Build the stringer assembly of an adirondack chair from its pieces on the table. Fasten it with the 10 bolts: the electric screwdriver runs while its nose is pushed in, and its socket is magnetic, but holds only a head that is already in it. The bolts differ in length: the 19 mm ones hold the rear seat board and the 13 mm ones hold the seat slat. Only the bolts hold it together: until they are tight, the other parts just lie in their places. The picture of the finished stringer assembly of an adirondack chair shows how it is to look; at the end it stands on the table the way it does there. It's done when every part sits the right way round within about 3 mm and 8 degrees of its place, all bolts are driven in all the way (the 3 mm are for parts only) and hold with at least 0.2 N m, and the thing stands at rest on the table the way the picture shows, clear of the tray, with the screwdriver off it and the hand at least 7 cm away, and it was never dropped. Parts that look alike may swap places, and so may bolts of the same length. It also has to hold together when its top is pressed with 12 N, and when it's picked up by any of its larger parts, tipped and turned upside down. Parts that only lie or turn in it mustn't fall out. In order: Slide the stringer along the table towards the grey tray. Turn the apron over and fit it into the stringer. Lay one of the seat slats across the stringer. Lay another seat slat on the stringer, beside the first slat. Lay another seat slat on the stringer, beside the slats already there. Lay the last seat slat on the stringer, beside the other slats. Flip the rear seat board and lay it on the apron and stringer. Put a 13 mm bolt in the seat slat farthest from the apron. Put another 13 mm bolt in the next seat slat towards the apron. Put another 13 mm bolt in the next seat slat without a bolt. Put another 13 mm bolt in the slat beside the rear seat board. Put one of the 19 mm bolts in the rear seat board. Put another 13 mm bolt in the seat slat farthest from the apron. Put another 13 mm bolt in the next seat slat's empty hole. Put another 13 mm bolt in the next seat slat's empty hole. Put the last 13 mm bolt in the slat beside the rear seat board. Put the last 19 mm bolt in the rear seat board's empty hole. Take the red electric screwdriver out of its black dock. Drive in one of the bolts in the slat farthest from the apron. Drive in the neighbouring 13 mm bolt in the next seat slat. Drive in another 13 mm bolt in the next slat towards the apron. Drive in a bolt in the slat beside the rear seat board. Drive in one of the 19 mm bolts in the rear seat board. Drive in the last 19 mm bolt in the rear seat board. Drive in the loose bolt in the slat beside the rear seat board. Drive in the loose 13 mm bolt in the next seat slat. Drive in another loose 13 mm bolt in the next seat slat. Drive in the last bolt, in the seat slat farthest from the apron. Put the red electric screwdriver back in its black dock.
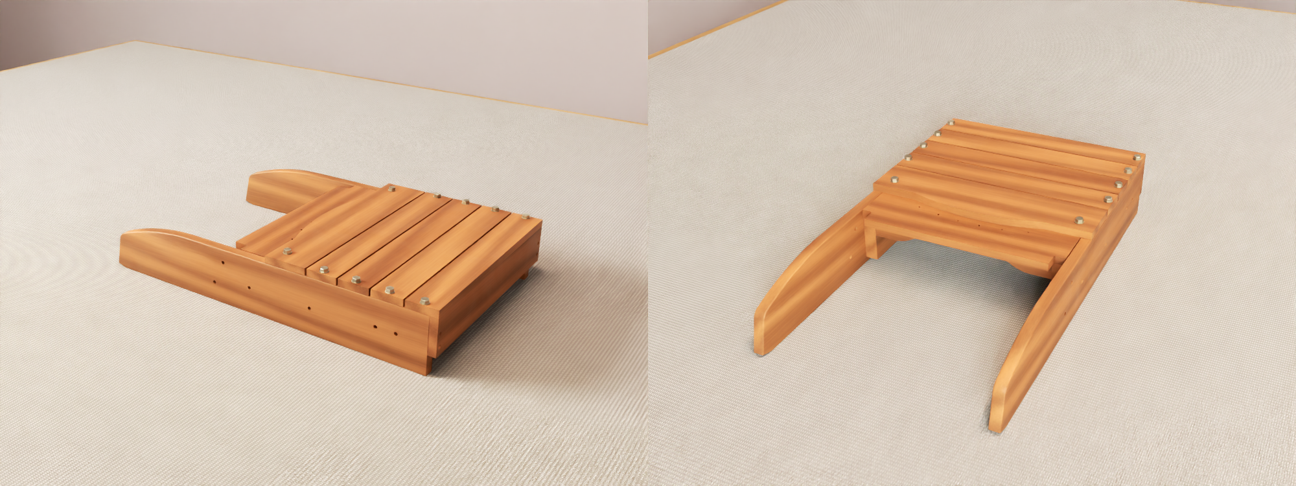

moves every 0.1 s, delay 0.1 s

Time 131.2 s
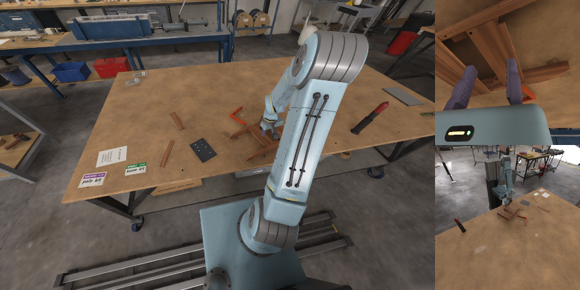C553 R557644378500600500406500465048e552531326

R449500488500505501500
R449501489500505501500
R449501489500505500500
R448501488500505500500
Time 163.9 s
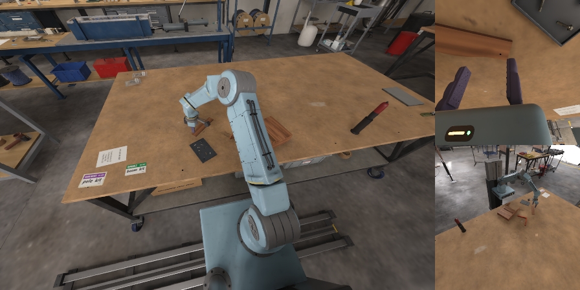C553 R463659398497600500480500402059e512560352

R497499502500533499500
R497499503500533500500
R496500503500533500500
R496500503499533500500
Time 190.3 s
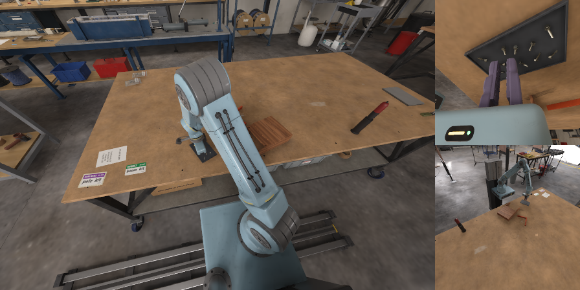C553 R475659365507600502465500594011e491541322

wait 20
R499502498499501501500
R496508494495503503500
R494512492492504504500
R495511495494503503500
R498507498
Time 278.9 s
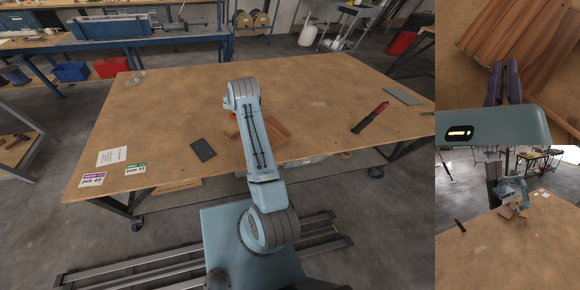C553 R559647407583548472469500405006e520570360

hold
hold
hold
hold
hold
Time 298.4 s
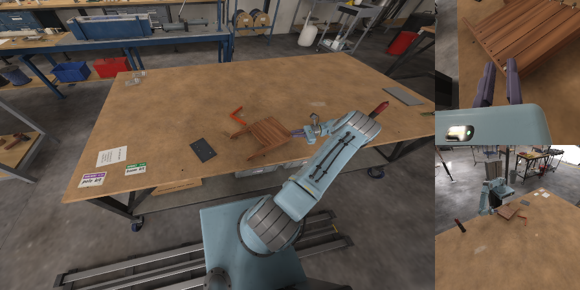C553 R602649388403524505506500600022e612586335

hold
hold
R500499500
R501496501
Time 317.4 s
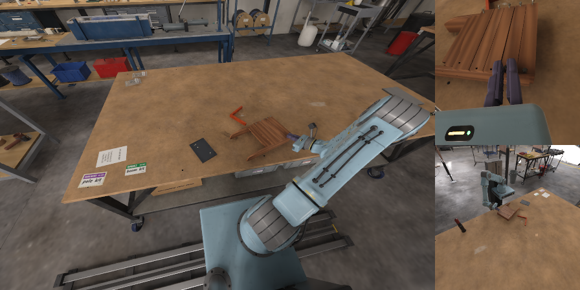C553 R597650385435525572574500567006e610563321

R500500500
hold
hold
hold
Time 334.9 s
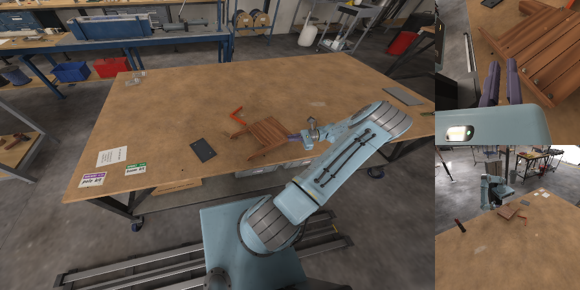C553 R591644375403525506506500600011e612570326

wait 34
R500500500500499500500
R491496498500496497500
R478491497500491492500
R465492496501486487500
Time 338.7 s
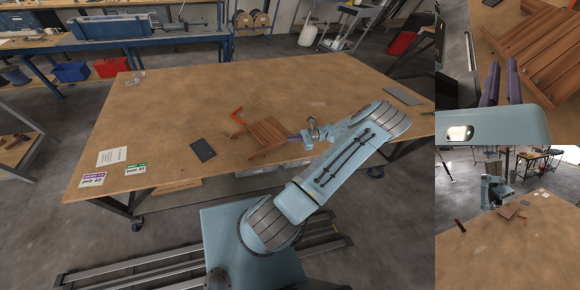C553 R590644374404526503503500600011e610569326

R458499494502482484500
R454504493502480483500
R454507493503480483500
R455509493505480483500
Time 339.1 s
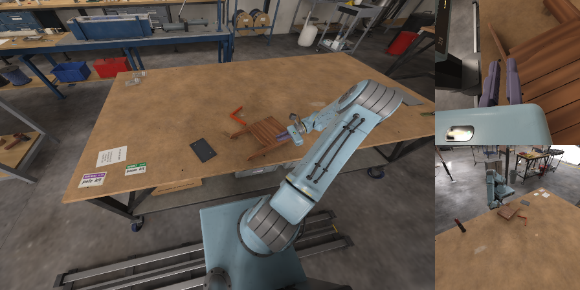C553 R575642372412544484482499598011e595557332

R454509493507480483500
R455508494508480484500
R454508494509480484500
R455507495510481485500
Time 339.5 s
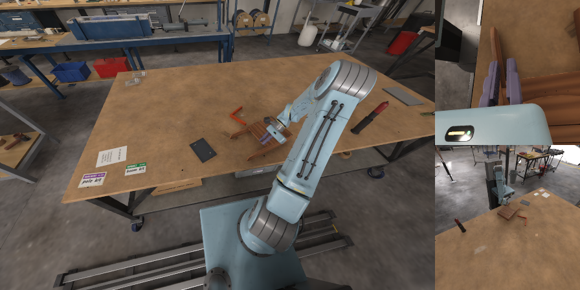C553 R552646369437569464450499587011e575547337

R454506496511480486500e456484500
R455506496512480487500
R455506496513480488500
R454505497514480489500
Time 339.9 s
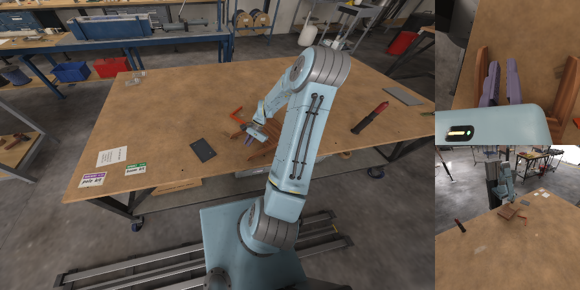C553 R533650366464585462427499568011e555540337

R454505498515480490500
R453505498516480491500
R453504498516480492500
R454503498516481494500
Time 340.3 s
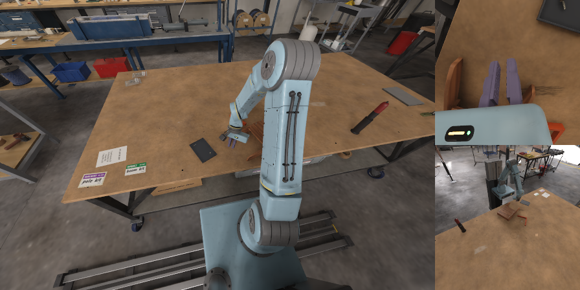C553 R513652365488596476409499543011e536536334

R454502499517481495500
R457505499516482496500
R461509499515484498500
R476513500509490499500
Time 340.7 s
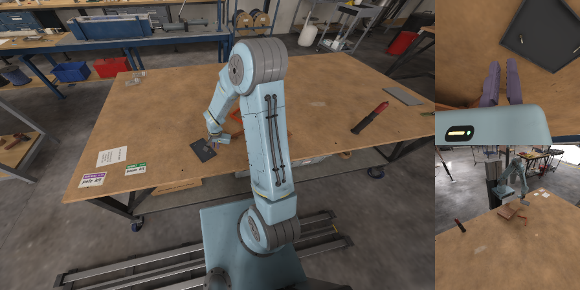C552 R493654365500600498401500515011e517534328

R491514500504496499500
R500510501501499500500
R501504500
hold
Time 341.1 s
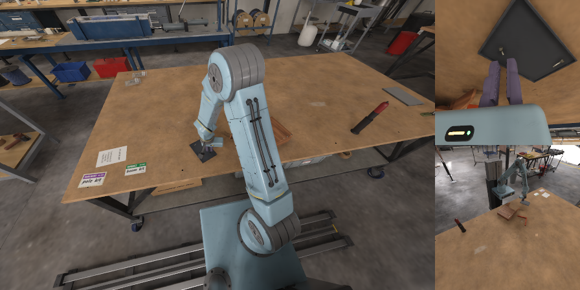C553 R487659364500600507400500505011e508537328

hold
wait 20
R500504498
R501512494
R502515492500501500500
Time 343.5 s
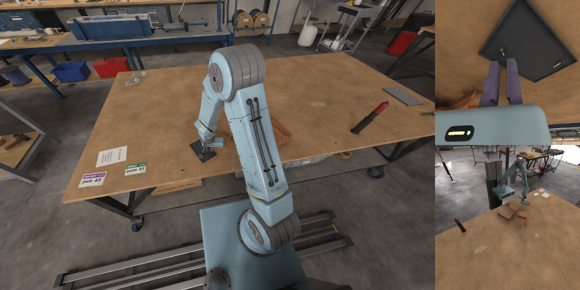C553 R487660364500600507400500505011e508537328

R502512494
R501507497
R500505499
R499504500
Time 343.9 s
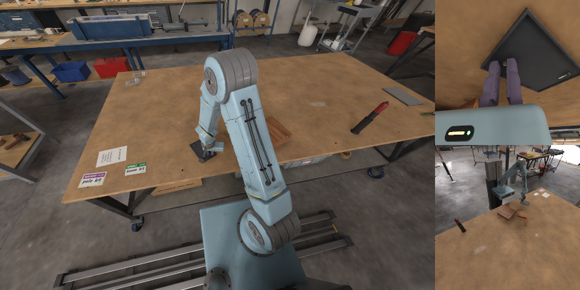C553 R487664362500600507400500506011e505539330

R500503500
R500502500
hold
hold
hold
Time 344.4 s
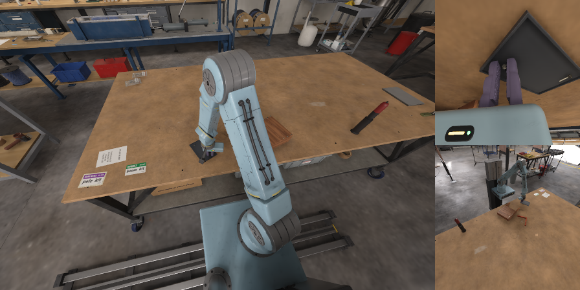C553 R487666362500600507400500506011e505540331

hold
hold
R500501499
R500500498
R501500497
R502500498
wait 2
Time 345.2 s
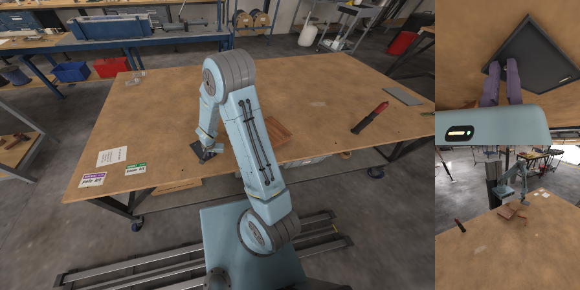C553 R488666361500600507400500506010e505540330

R500501500500500500489
hold
hold
hold
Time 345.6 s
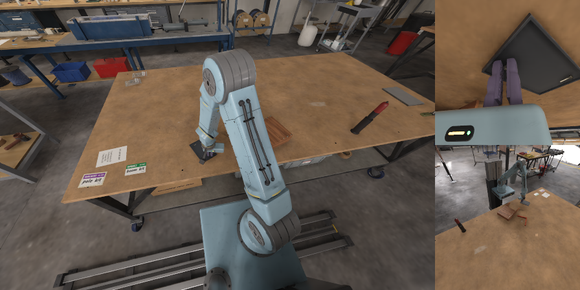C553 R488666361500600507400500506006e505540330

hold
hold
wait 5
R500498500
R502488500499501500500
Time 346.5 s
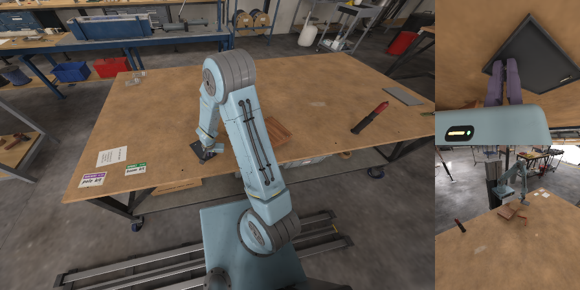C553 R488666361500600507400500506006e505540330

R507478501498504500500
R523477502493512501500
R538483502488520502500
R547487503486525504500
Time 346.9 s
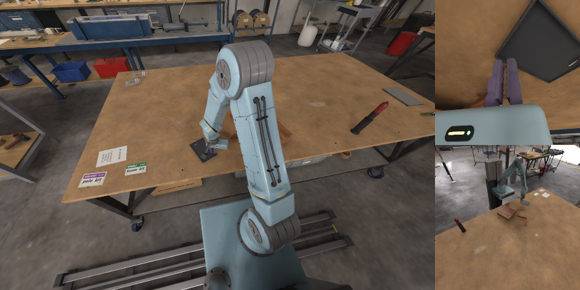C553 R495658362500600500402500519006e513535328

R549489503485527506500
R549490503486527508500e554500508
R549490504486527509500
R548490504487527510500
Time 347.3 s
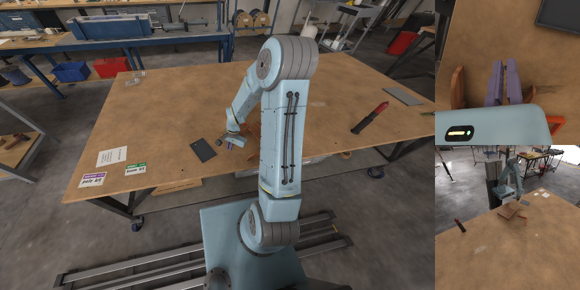C553 R516653363486597481417499556006e534534331

R547491506489527511500
R547491506490528512500
R547491506491527513500
R548492506492527514500
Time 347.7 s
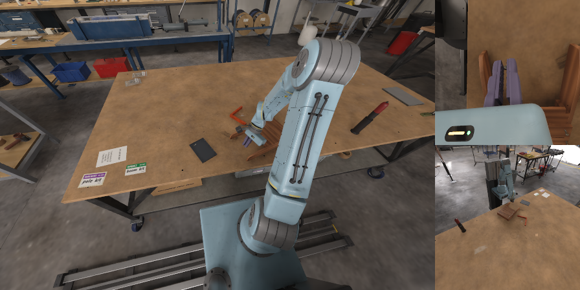C553 R536648365461589476447500585006e555535332

R549491508494528515500
R548491508496527515500e547510487
R549491507497527515500
R549490507499527516500
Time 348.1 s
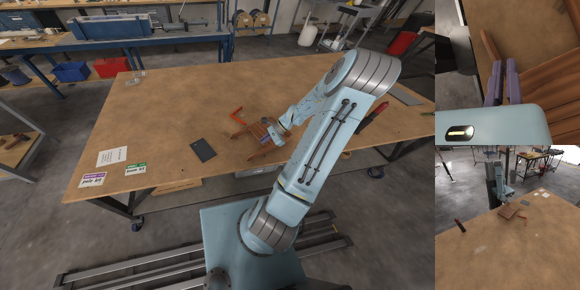C553 R557644369435576491486500599006e575539328

R548491509501527516500
R545496509502525514500
R538502507503521511500
R522509504502513507500
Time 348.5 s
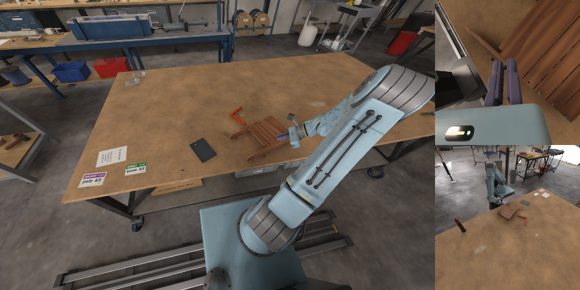C553 R577642373422560519524500597006e592545321

R509515501
R501512500
hold
hold
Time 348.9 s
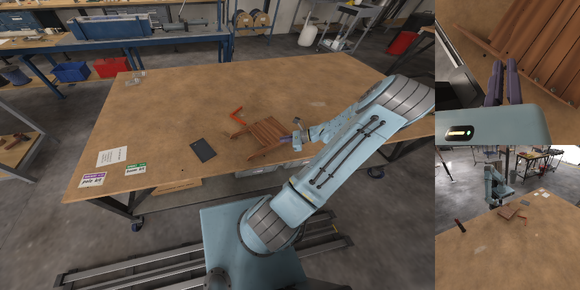C553 R581646373421556526531500595006e598550320

hold
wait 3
R500501505
R501503510
R501505513
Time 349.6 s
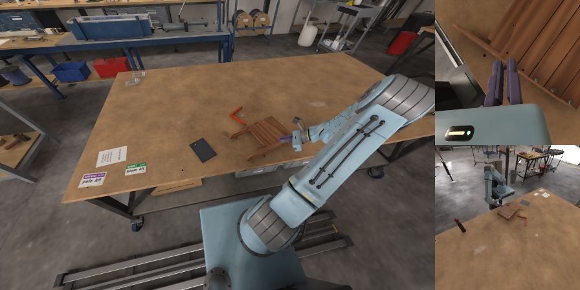C552 R581646374421556526531500595006e598550321

R502504513
R502504510
R501504504
R500504501
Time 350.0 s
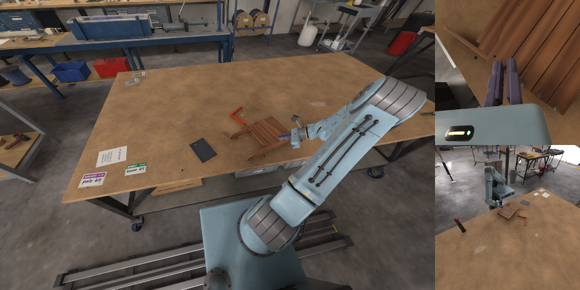C553 R582648379421556526531500595006e599553324

R500503500
R500502500
hold
hold
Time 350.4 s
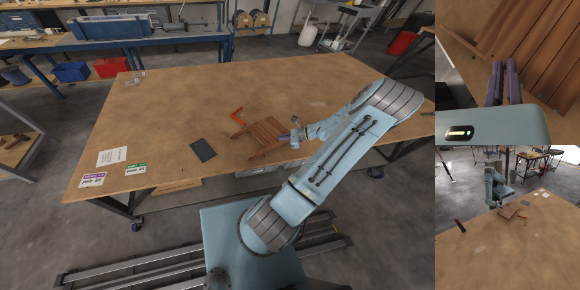C553 R582649379421556526531500595006e599554325

hold
hold
hold
R501501499
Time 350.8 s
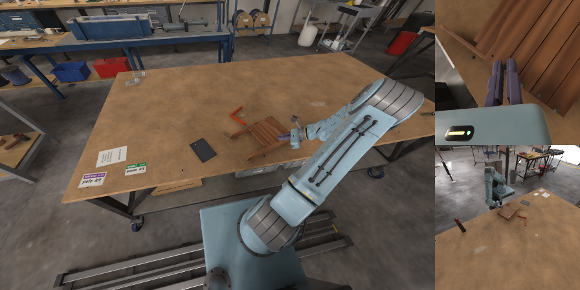C553 R582649379421556526531500595006e599554325

R502501499
R503501499
R504501499
R503501499
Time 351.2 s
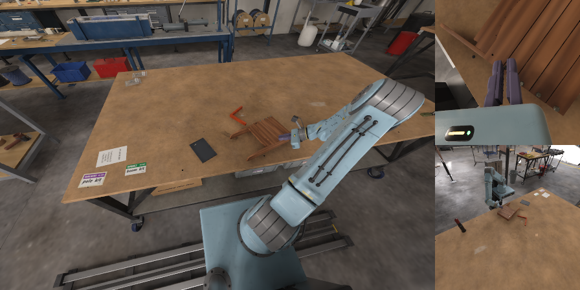C553 R583649379421556526531500595006e600554325

R502500499
hold
R501501500
R499501500
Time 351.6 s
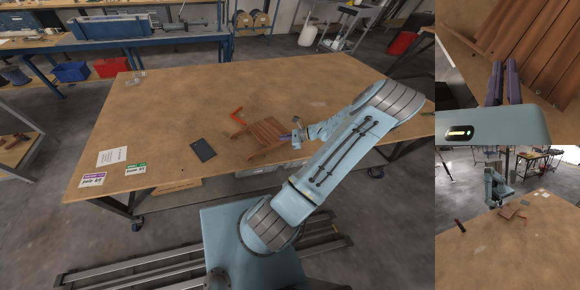C553 R584649379421556526531500595006e600554324

R498501501
R497501501
R497501501501500503500
R499500500503500508500
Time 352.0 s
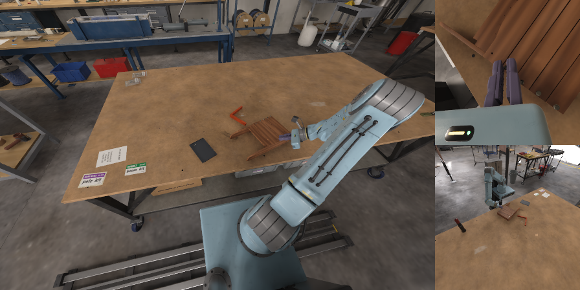C553 R583649379421556526531500595006e600554325

R502500500504500511500
R502500499504500512500
R502500499504500512500
R502500499504500511500
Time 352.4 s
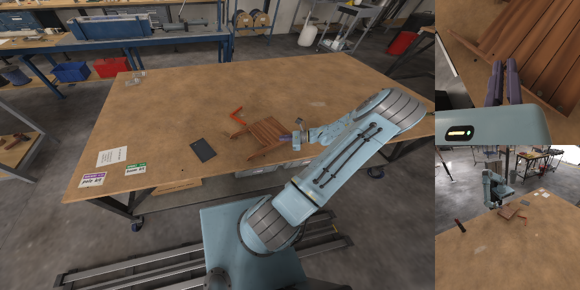C553 R583649379414543528531500595006e606560323

R502500499504500511500
R502500500503500510500
R502500500502500507500
hold
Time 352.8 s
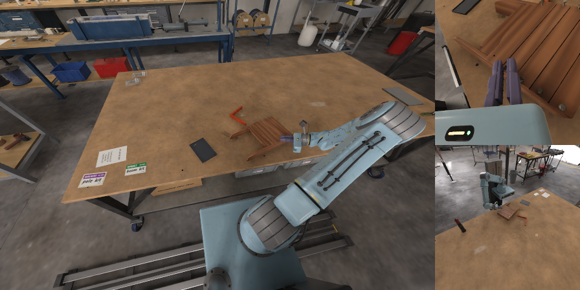C553 R584649378408526530531500595006e613567321

hold
hold
hold
R500500500500500500514
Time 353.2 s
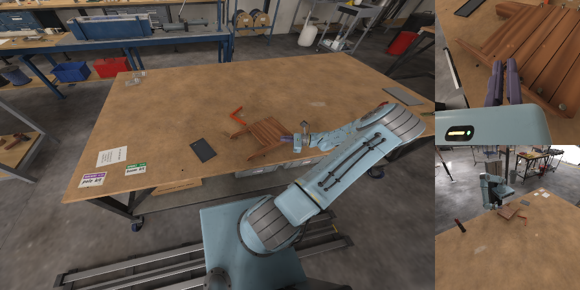C553 R584649378408524530531500595006e614569321

R500500500500500500505
hold
hold
hold
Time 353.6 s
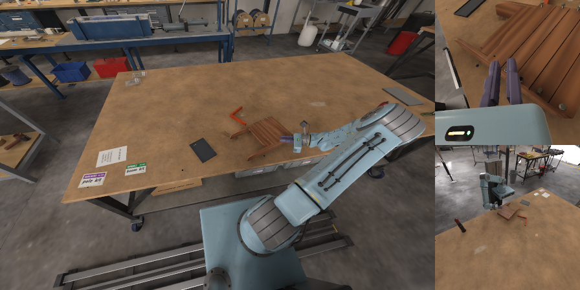C553 R584649378408524530531500595011e614569321

hold
R500499500
R501496501
R501493499e501495494
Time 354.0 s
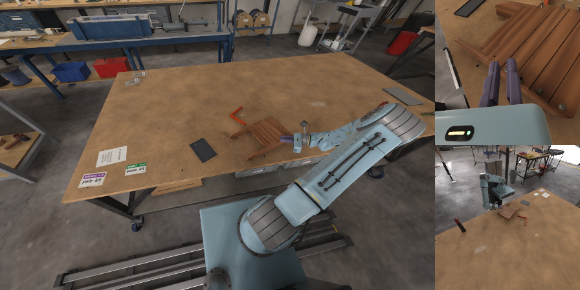C553 R584649378408524530531500595011e614569321

R500489492
R499488486
R496492484
R496496486
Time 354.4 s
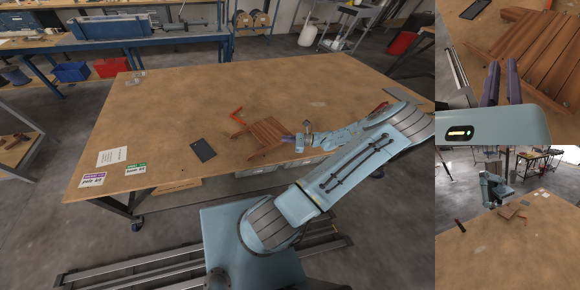C553 R584645375408525530531500595011e614565317

R498499492
hold
R500500500
hold
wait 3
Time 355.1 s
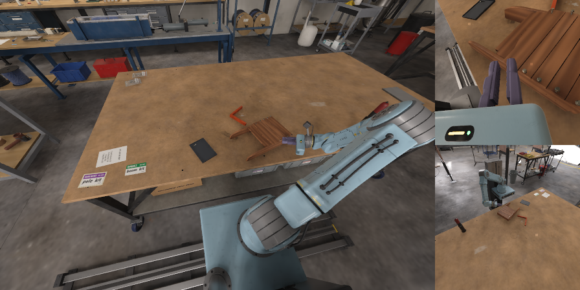C553 R583644372408524530531500595011e614563315

R493498501499498497500
R481494501498494494500
R467494501497491490500
R457499501497488486500
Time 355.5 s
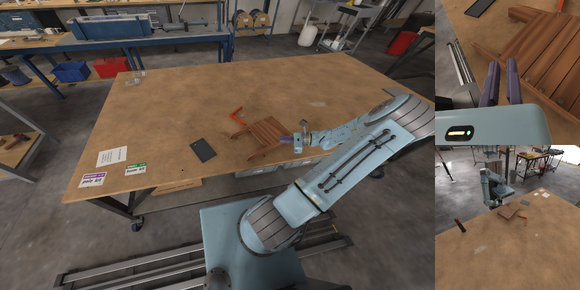C553 R578642372408531524526500597011e610560317

R451504501497486484500
R450506501498486484500
R452507501499486484500
R453507501499486484500
